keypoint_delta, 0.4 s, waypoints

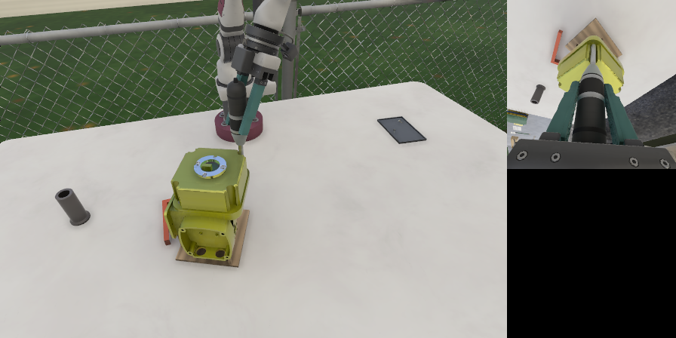R -42 294 477, -33 91 -25, 60 0 -80, 36. Camera 561, -2 65 76, 100 4 0

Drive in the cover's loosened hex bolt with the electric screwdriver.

R499501500523501471481501529
